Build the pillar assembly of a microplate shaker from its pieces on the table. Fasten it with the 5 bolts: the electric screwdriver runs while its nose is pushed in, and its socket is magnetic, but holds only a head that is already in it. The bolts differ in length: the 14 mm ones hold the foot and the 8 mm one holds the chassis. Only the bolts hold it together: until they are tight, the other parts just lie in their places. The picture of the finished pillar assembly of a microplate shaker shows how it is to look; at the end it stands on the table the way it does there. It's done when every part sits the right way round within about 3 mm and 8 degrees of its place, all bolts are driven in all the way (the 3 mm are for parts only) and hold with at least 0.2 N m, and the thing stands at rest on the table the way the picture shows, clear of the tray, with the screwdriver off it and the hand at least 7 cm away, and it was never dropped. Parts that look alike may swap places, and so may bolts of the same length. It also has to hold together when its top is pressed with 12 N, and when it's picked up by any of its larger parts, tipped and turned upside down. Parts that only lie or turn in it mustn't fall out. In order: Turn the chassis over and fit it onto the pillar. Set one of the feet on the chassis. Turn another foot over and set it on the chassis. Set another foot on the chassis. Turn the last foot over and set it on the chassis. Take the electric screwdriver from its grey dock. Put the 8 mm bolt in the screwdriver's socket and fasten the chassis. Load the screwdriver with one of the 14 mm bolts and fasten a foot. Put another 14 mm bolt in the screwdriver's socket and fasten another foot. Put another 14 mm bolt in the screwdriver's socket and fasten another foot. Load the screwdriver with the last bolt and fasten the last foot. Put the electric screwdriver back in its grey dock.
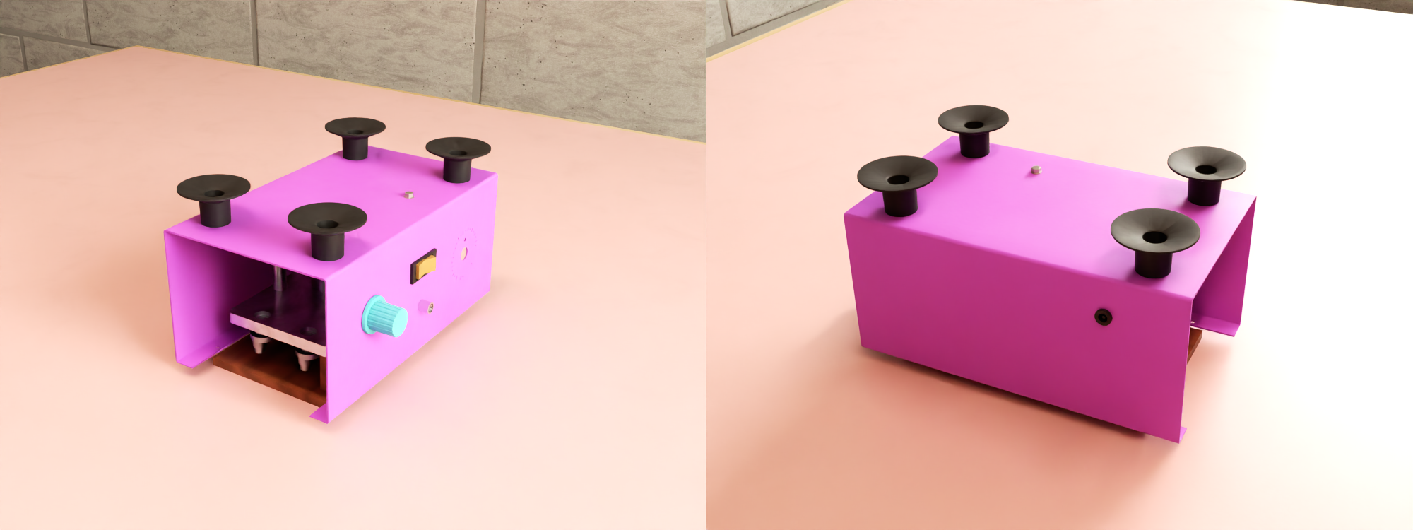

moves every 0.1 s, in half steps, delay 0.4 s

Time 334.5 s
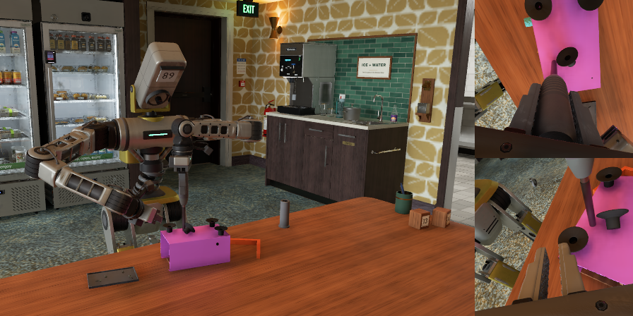C511 R437618607537549579586514451014e353567586 L458597614500600499498499400032e516550657

hold
hold
hold
hold
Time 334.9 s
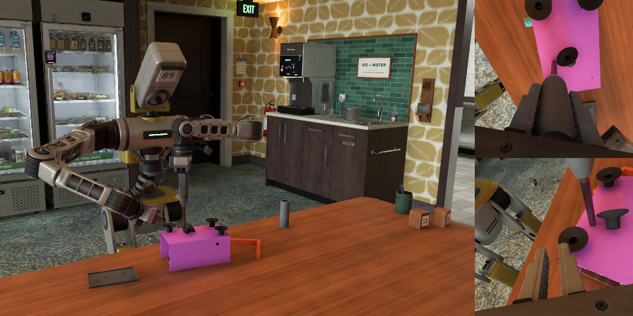C511 R437618607537549579586514451014e353567586 L458597614500600499498499400032e516550657

hold
hold
hold
hold
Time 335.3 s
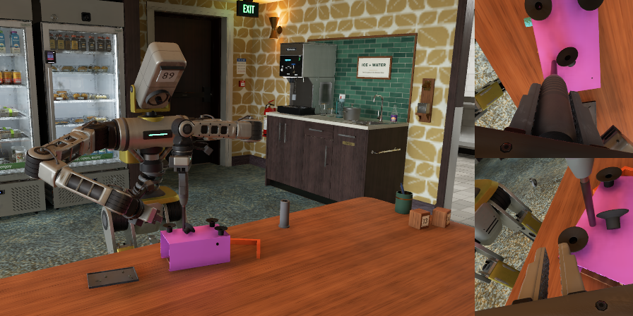C511 R437618607537549579586514451014e353567586 L458597614500600499498499400032e516550657

hold
hold
hold
hold
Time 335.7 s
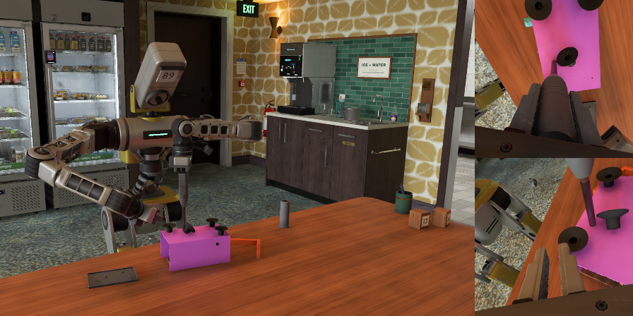C511 R437618607537549579586514451014e353567586 L458597614500600499498499400032e516550657

hold
hold
hold
hold
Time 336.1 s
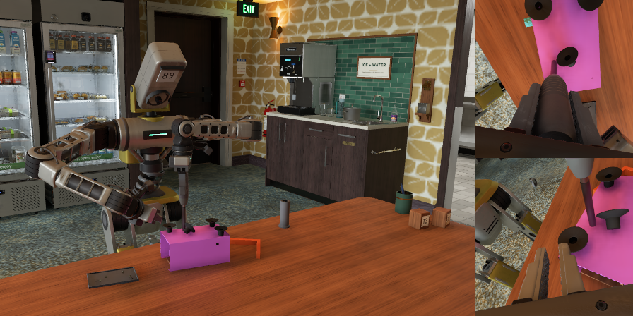C511 R437618607537549579586514451014e353567586 L458597614500600499498499400032e516550657

hold
hold
hold
hold
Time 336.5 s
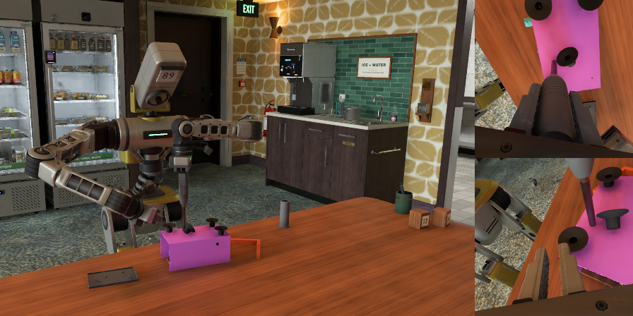C511 R437618607537549579586514451014e353567586 L458597614500600499498499400032e516550657

hold
hold
hold
hold
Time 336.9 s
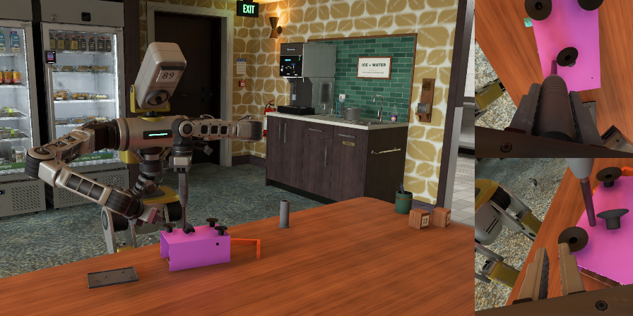C511 R437618607537549579586514451014e353567586 L458597614500600499498499400032e516550657

hold
hold
hold
hold
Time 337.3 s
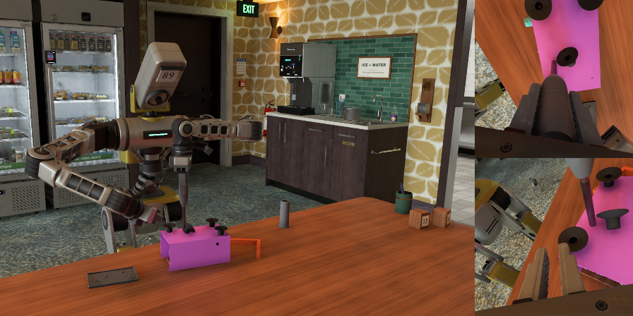C511 R437618607537549579586514451014e353567586 L458597614500600499498499400032e516550657

hold
hold
hold
hold
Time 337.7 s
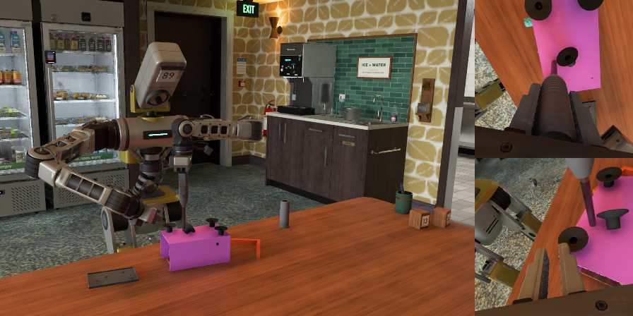C511 R437618607537549579586514451014e353567586 L458597614500600499498499400032e516550657

hold
hold
hold
hold
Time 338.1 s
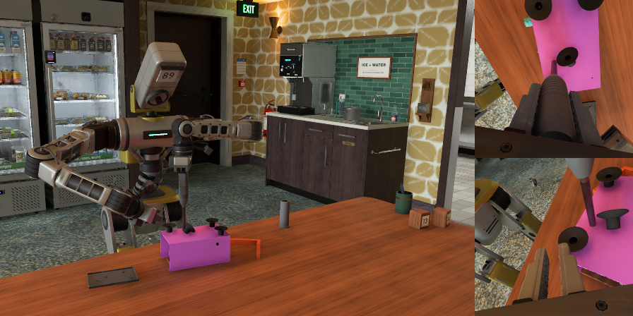C511 R437618607537549579586514451014e353567586 L458597614500600499498499400032e516550657

hold
hold
hold
hold
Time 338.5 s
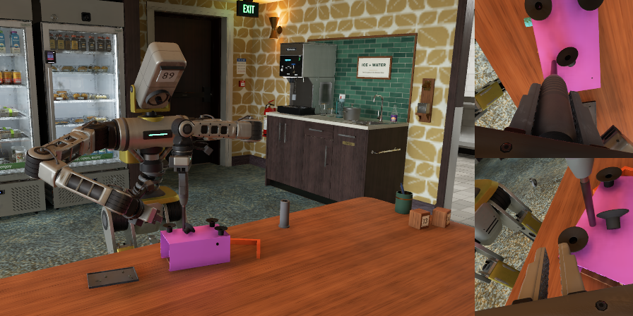C511 R437618607537549579586514451014e353567586 L458597614500600499498499400032e516550657

hold
hold
hold
hold
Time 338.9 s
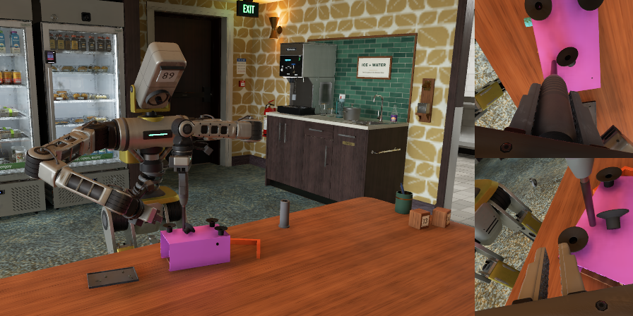C511 R437618607537549579586514451014e353567586 L458597614500600499498499400032e516550657

hold
hold
hold
hold
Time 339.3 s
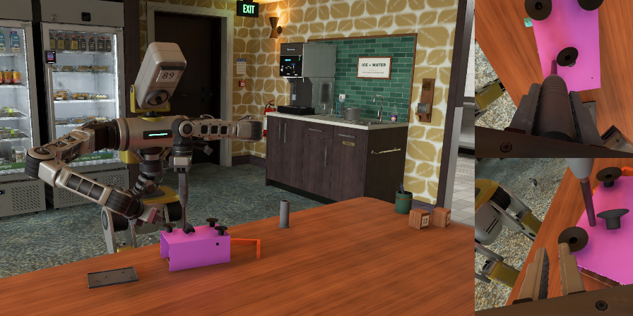C511 R437618607537549579586514451014e353567586 L458597614500600499498499400032e516550657

hold
hold
hold
hold
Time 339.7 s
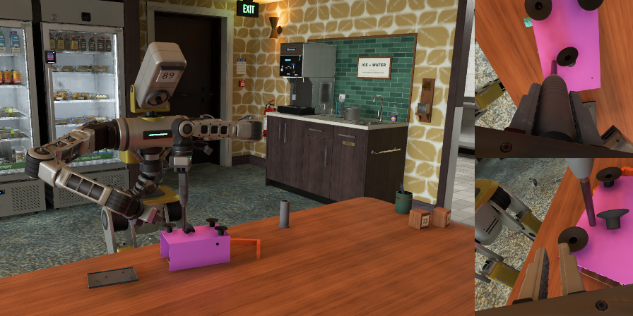C511 R437618607537549579586514451014e353567586 L458597614500600499498499400032e516550657

hold
hold
hold
hold
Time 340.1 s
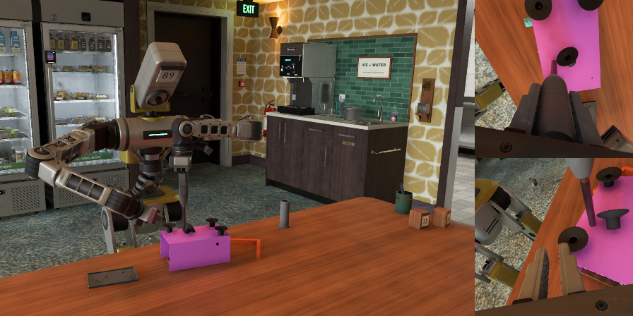C511 R437618607537549579586514451014e353567586 L458597614500600499498499400032e516550657

hold
hold
hold
hold
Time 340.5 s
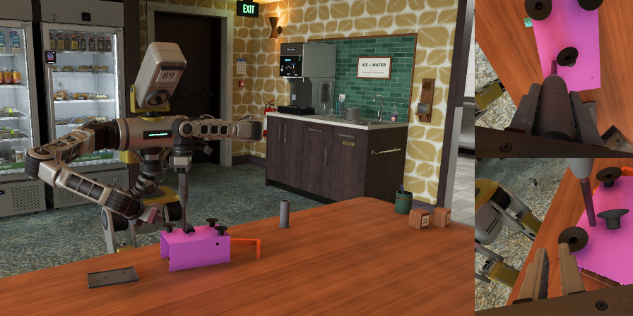C511 R437618607537549579586514451014e353567586 L458597614500600499498499400032e516550657

hold
hold
hold
hold
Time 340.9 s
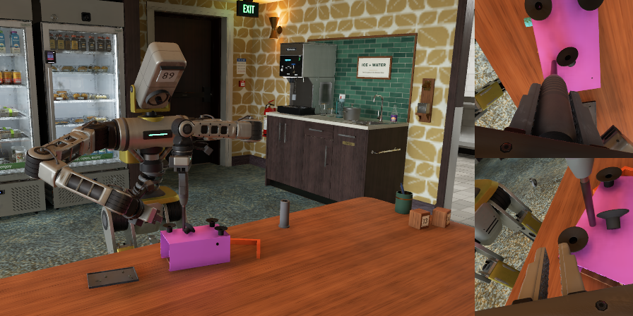C511 R437618607537549579586514451014e353567586 L458597614500600499498499400032e516550657

hold
hold
hold
hold
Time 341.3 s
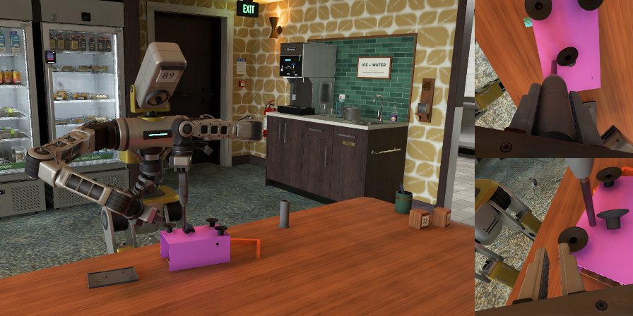C511 R437618607537549579586514451014e353567586 L458597614500600499498499400032e516550657

hold
hold
hold
hold
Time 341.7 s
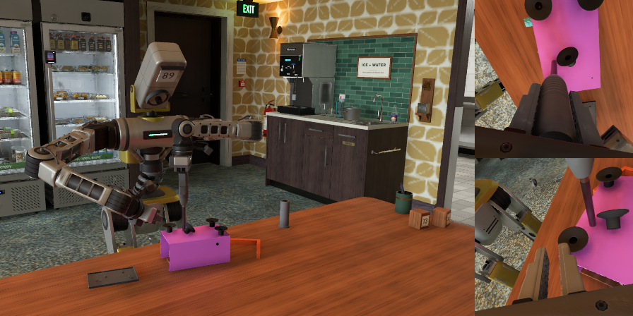C511 R437618607537549579586514451014e353567586 L458597614500600499498499400032e516550657

hold
hold
hold
hold
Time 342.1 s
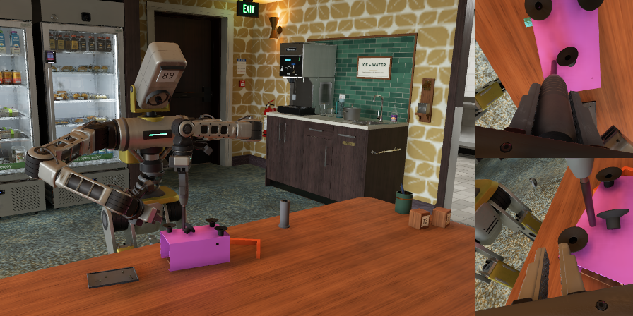C511 R437618607537549579586514451014e353567586 L458597614500600499498499400032e516550657

hold
hold
hold
hold
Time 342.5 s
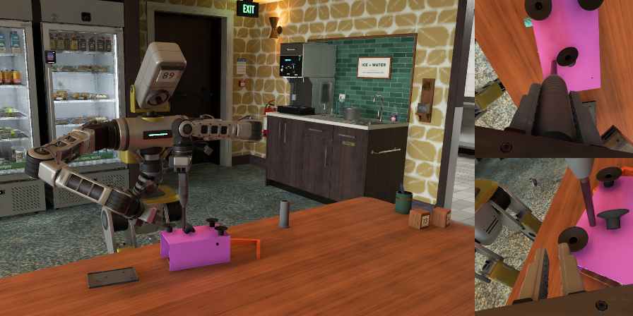C511 R437618607537549579586514451014e353567586 L458597614500600499498499400032e516550657

hold
hold
hold
hold
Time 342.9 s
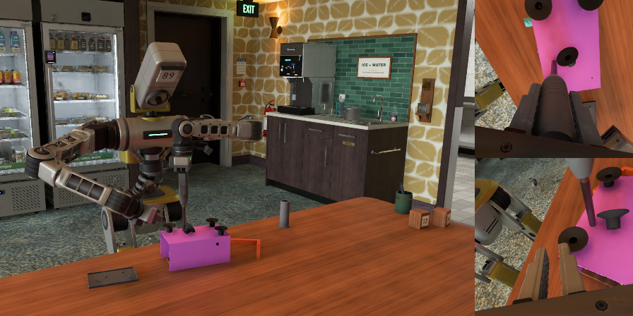C511 R437618607537549579586514451014e353567586 L458597614500600499498499400032e516550657

hold
hold
hold
hold
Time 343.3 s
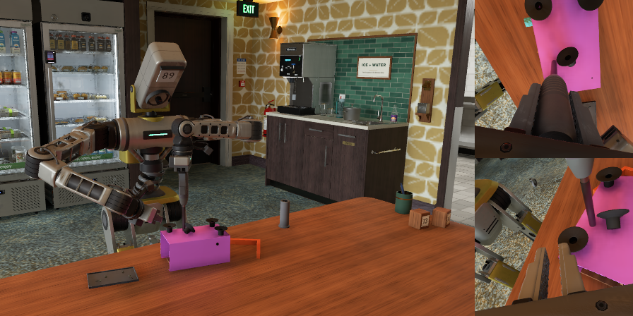C511 R437618607537549579586514451014e353567586 L458597614500600499498499400032e516550657

hold
hold
hold
hold
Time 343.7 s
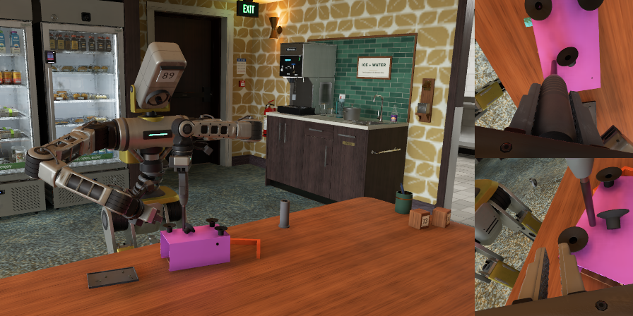C511 R437618607537549579586514451014e353567586 L458597614500600499498499400032e516550657

hold
hold
hold
hold
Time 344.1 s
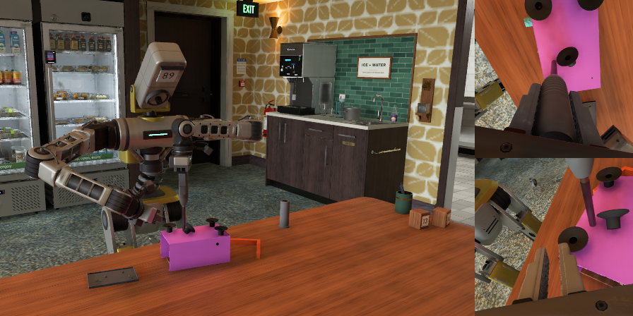C511 R437618607537549579586514451014e353567586 L458597614500600499498499400032e516550657

hold
hold
L499512502
L500508500
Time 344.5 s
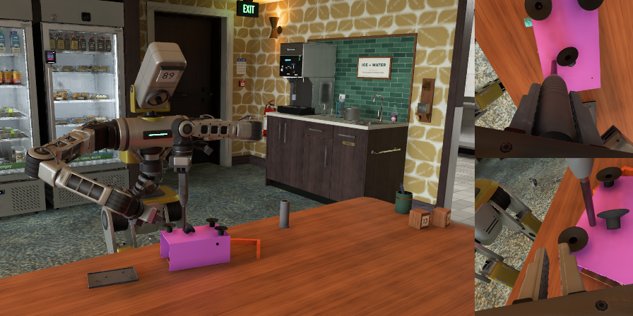C511 R437618607537549579586514451014e353567586 L458597614500600499498499400032e516550657

L501504498
L502500497
L501498498
L501500498
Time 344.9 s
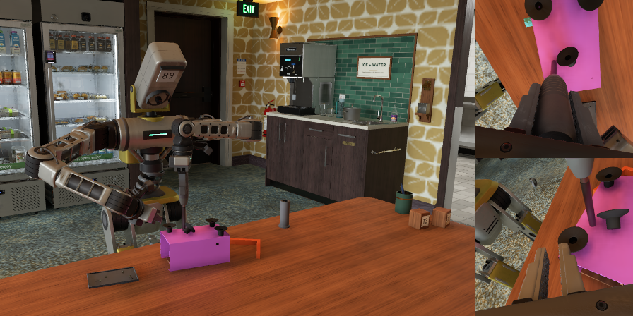C511 R437618607537549579586514451014e353567586 L458597614500600499498499400032e516550657

hold
hold
hold
hold
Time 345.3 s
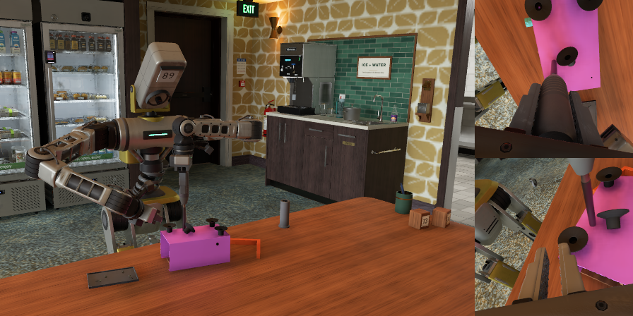C511 R437618607537549579586514451014e353567586 L458596614499600500498500400032e516549657

hold
hold
hold
hold
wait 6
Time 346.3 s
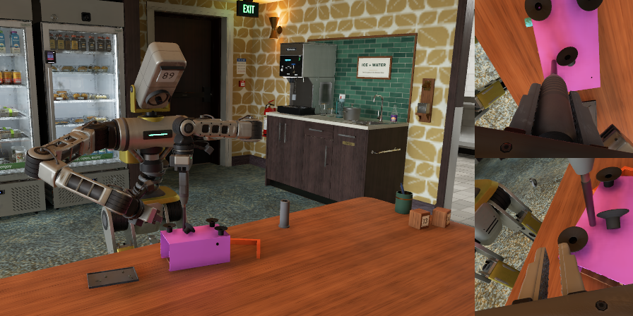C511 R437618607537549579586514451014e353567586 L459596614499600500498500400032e516549657

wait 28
L500500500
L500496500
L499492502
hold
L496496502
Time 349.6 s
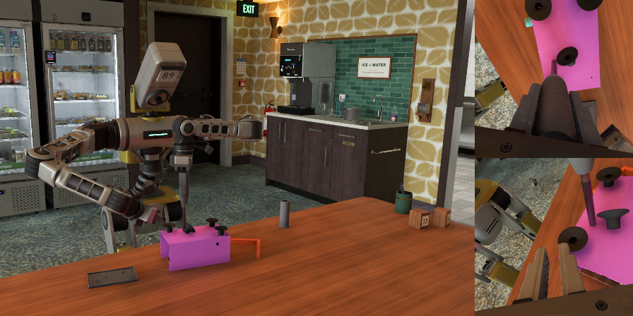C511 R437618607537549579586514451014e353567586 L459596614499600500498500400032e516549657

L495498503
L495498503
hold
L496498502502500504500
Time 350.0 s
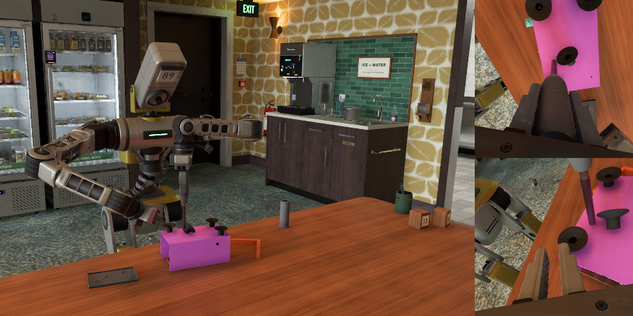C511 R437618607537549579586514451014e353567586 L458596614499600500498500400032e516549657

hold
hold
hold
hold
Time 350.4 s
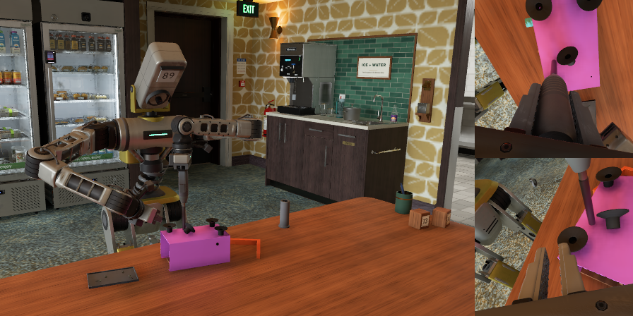C511 R438618606537549579586514451014e353567586 L458596614500600499498499400032e515548657

hold
hold
hold
hold
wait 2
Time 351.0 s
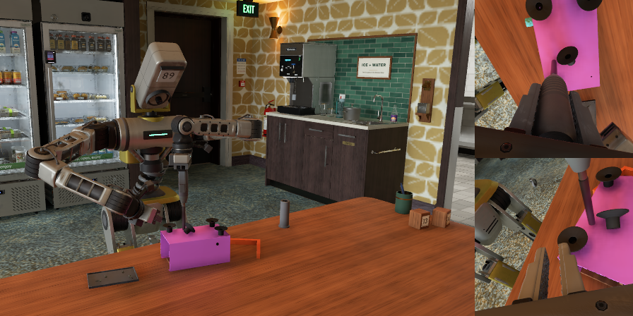C511 R438618606537549579586514451014e353567586 L458595614500600499498499400032e515548657

hold
hold
hold
hold
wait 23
